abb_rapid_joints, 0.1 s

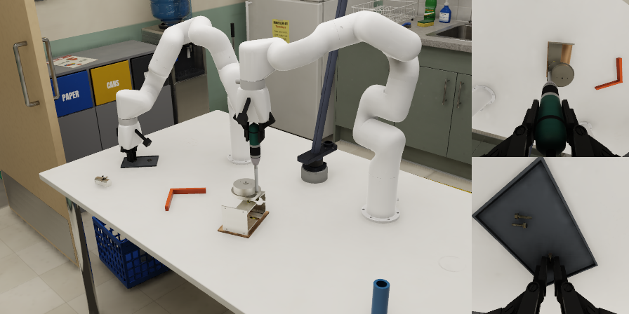R joints -33 18 -11 132 4 28 -153, 387 -658 29, 1 -5 -100, 96 27 0, 10. L joints 12 -15 26 117 7 77 60, 367 58 315, 0 0 -100, 41 -91 0, 33. Camera 1446 1161 953, -61 -67 -42, -73 69 -5
T_ROB_R: MoveAbsJ [-32.7,18.3,-11.3,132.2,4.3,27.7,-153.0], vmax, fine, tool0;
T_ROB_R: g_MoveTo 10.1;
T_ROB_L: MoveAbsJ [11.5,-15.3,26.1,116.8,7.1,76.9,59.8], vmax, fine, tool0;
T_ROB_L: g_MoveTo 33.0;

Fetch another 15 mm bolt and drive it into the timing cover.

T_ROB_R: MoveAbsJ [-32.8,18.6,-11.2,132.1,4.4,27.5,-153.1], vmax, fine, tool0;
T_ROB_R: g_MoveTo 5.1;
T_ROB_L: MoveAbsJ [11.5,-15.3,26.1,116.7,7.1,77.1,59.8], vmax, fine, tool0;
T_ROB_L: g_MoveTo 0.0;
